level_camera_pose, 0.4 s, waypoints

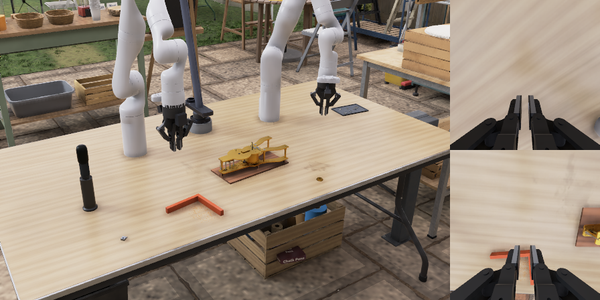R -168 701 1499, 0 100 0, 82 0 58, 14. L 415 774 1983, -1 100 0, -99 -1 11, 9. Camera 876, 0 44 90, 100 1 0
R458675625500600500582500558014 L604693746499600500401499511009

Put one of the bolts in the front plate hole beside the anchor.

L627696775500600500401500484010
